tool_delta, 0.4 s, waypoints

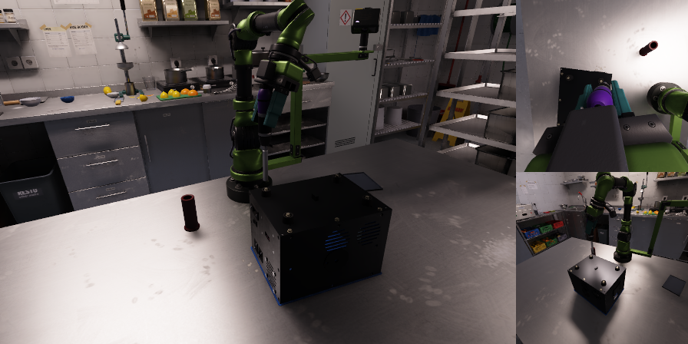R 9 165 632, -34 91 -25, -59 0 81, 35. Camera 524, -1 42 91, 100 3 0

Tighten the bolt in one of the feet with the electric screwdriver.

R505486512500500500466
